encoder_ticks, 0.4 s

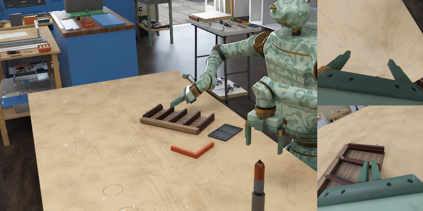R joints 60 69 -73 125 32 -91 -58, 546 -378 817, 76 -35 -55, -42 -91 0, 10. L joints 97 67 -78 114 130 -118 -63, 472 330 902, 0 0 -100, -50 86 0, 110. Torso joints 216. Base. Camera 1199 1435 1598, -28 -88 -38, -94 32 -6
2730,2831,1213,3465,2415,1010,1391,10,3151,2810,1156,3344,3523,701,1332,110,216,0,0,2048

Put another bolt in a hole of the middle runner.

2759,2805,1262,3544,2598,893,1437,10,3151,2810,1156,3344,3523,702,1331,110,216,0,0,2048
